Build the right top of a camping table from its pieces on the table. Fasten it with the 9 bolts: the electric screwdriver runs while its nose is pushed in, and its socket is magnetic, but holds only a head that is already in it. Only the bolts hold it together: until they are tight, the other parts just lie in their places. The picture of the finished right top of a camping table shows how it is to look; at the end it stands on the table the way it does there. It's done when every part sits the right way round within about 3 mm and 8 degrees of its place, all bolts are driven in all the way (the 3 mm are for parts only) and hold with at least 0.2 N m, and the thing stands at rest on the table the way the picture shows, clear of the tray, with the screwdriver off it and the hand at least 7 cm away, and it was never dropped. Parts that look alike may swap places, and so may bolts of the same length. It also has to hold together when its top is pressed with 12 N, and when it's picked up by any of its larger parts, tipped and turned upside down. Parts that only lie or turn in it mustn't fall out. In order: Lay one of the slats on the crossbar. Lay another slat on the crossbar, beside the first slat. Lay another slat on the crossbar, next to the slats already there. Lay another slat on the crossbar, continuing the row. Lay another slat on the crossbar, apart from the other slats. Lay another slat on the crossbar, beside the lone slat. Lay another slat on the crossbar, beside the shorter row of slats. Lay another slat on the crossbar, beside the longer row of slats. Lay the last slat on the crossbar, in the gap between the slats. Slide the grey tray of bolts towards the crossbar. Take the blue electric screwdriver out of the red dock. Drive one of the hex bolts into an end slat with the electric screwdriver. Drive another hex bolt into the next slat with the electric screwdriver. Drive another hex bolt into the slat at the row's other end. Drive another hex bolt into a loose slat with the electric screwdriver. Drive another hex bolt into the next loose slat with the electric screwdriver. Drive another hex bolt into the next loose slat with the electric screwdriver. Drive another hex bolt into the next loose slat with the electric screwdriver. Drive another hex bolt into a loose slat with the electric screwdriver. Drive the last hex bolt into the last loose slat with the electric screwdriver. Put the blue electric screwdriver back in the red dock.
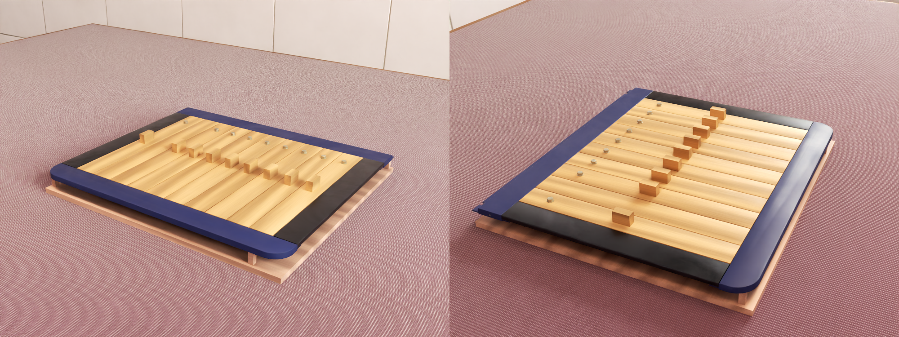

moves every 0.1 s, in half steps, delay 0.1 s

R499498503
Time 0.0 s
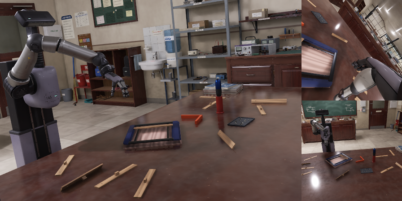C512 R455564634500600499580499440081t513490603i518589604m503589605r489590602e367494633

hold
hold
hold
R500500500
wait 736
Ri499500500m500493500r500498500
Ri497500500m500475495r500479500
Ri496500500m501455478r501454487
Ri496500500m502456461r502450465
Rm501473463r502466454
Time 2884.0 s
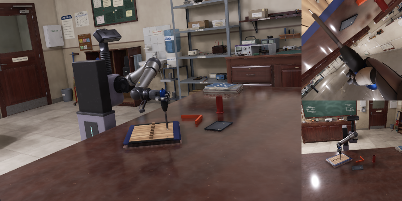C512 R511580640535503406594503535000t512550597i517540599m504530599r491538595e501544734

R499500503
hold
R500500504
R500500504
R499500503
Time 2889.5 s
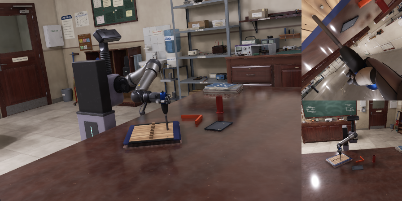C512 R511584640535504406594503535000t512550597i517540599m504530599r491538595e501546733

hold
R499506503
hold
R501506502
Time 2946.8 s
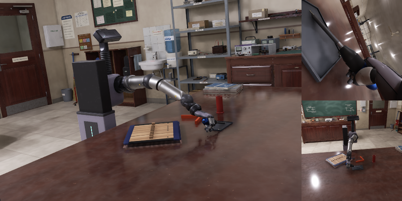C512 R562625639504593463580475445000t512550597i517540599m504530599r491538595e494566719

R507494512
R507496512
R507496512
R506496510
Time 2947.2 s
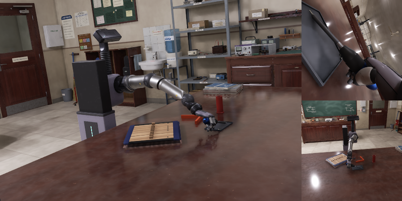C512 R563625641504593463580475445000t512550597i517540599m504530599r491538595e495565720

R504496511
hold
hold
R500496504
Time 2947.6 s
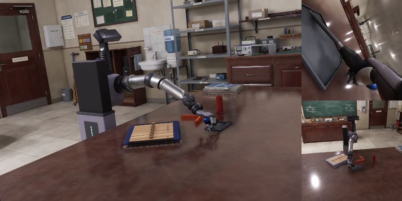C512 R564625642504593463580475445000t512550597i517540599m504530599r491538595e496565721

hold
Rt509512494
hold
hold
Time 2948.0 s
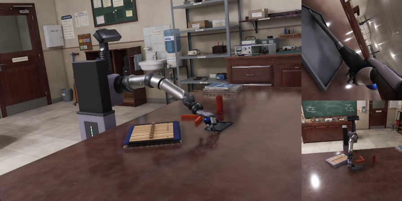C512 R564625642504593463580475445000t512550597i517540599m504530599r491539595e496565721

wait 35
Ri500496499
hold
hold
Ri499499501
Rt507511494
hold
Ri499498500
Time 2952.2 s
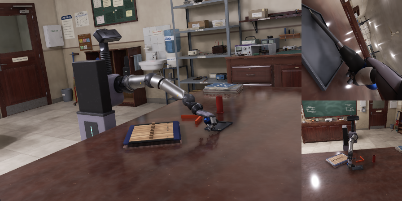C512 R564625642504593463580475445000t512550597i518540599m504530599r491539595e496565721

Rt508511495i499497500
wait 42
Rm500497498
hold
hold
hold
R500494507
R501494509
hold
R501496506
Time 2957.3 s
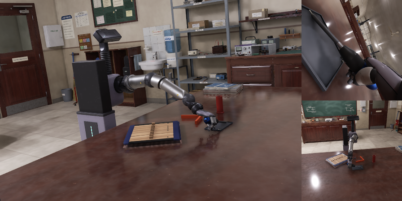C512 R564625642504593463580475445000t512550597i518540599m504530599r491539595e496565721

R502496508
hold
R502496508
R502496508
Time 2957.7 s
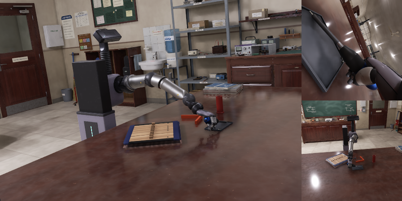C512 R565624643504593463580475445000t512550597i518540599m504530599r491539595e496564721

hold
R499496505
Rm500498499
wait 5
R499494503
R498490501
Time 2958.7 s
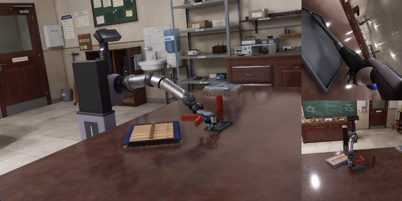C512 R565624643504593464580475445000t512550597i518540599m504530599r491538595e496564721

R494484497
R490478494
R486474487
R483476487
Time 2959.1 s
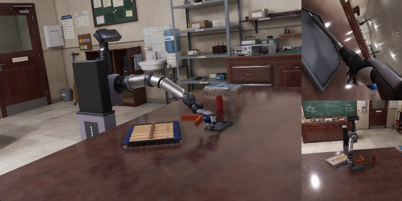C512 R564622642503593463580475445000t512550597i518540599m504530599r491539595e495563721

R487482489
hold
hold
hold
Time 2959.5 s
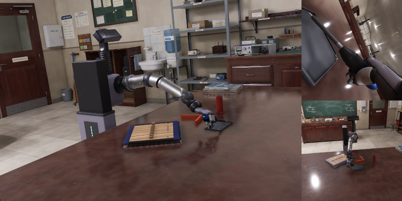C512 R562621640503593463580475445000t512550597i518540599m504530599r491539595e494564720

hold
hold
hold
hold
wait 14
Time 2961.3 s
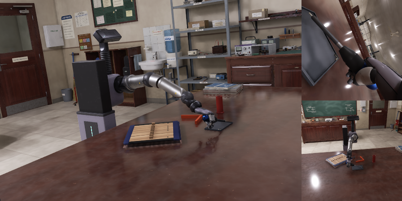C512 R562621640503593463580475445000t512550597i518540599m504530599r491539595e494564720

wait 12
Ri499496499
hold
hold
hold
hold
hold
hold
hold
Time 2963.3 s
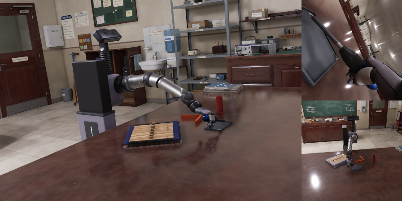C512 R562621640503593463580475445000t512550597i517540599m504530599r491538595e494564720

hold
hold
hold
hold
hold
hold
hold
hold
hold
Rt509512494
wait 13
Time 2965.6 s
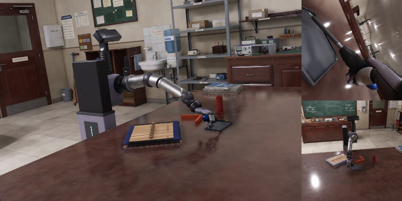C512 R562621640503593463580475445000t512550597i517540599m504530599r491538595e494564720

hold
hold
hold
hold
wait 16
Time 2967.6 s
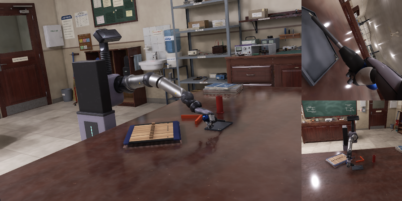C512 R562621640503593463580475445000t512550597i517540599m504530599r491538595e494564720

hold
hold
hold
hold
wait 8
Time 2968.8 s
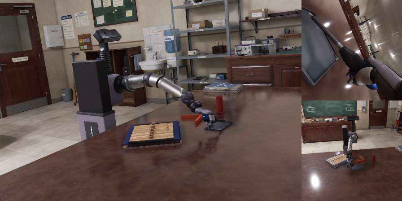C512 R562621640503593463580475445000t512550597i517540599m504530599r491538595e494564720

hold
hold
hold
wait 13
R497488506501502502500
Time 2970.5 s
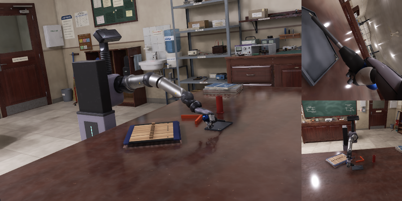C512 R562621640503593463580475445000t512550597i517540599m504530599r491539595e494564720

R495474507504508507500
R487452510504514514500
R479428512504522523500
R469412514504526530500
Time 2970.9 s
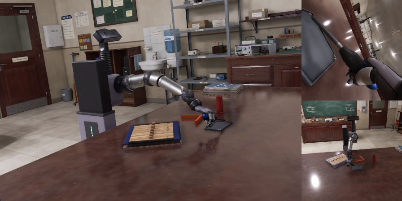C512 R562618640499593464579479442000t512550597i517540599m504530599r491538595e495562721

R461406513500528537500
R453410511495528540500
R448416507490524543500
R442420504486522543500
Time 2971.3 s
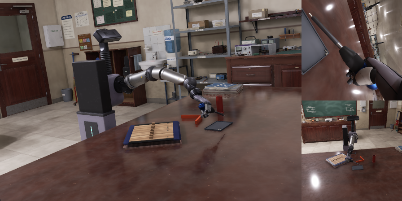C512 R556605641477591466572493431000t512550597i517540599m504530599r491538595e499556726

R437422502483520542500
R432424502483520542500
R429424502481518543500
R427426501481516543500
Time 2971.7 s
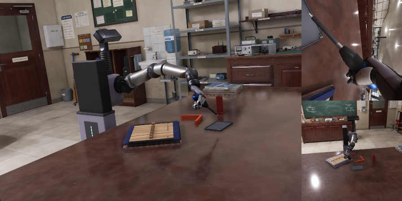C512 R546593641452580463564503423000t512550597i517540599m504530599r491538595e502552730

R425428497481516543500
R422428497480518542500
R421430495480518542500
R420432498480520542500
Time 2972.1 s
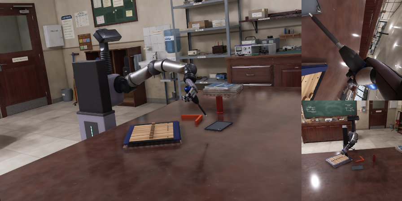C512 R534582640431561461555509417000t512550597i517540599m504530599r491539595e503548734

R420434502480522542500
R421442507482524541500
R418452510481526539500
R418466515483528538500
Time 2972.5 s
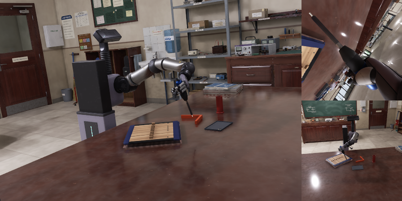C512 R521572639415539464543511410000t512550597i517540599m504530599r491539595e505546737

R420486521481528534500
R425508523480528533500
R432534523481524527500
R446548518484520521500
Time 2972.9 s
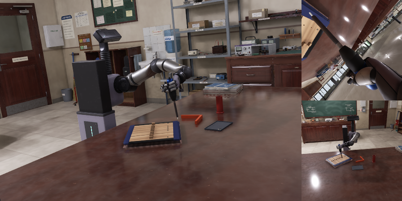C512 R508568641405517475527508404000t512550597i517540599m504530599r491539595e508547740

R465550511
R480540505
R490524503
hold
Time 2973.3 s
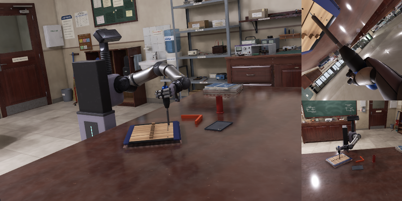C512 R501576643402507482518504402000t512550597i517540599m504530599r491539595e511552741

R498502504499500498500
hold
hold
hold
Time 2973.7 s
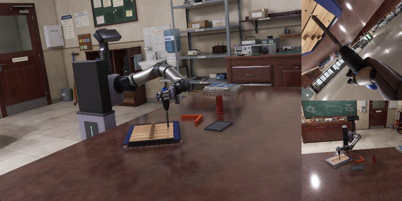C512 R501578643402507482518503402000t512550597i517540599m504530599r491539595e511553741

hold
hold
hold
hold
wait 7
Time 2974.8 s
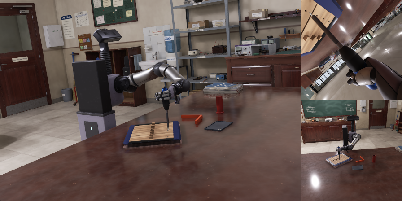C512 R501578643402507482518503402000t512550597i517540599m504530599r491539595e511553741

hold
hold
hold
hold
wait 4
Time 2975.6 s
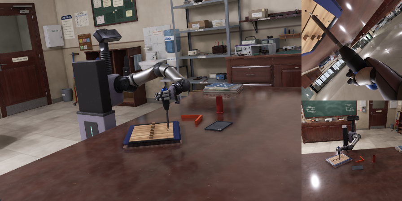C512 R501578643402507482518503402000t512550597i517540599m504530599r491539595e511553741

hold
hold
hold
hold
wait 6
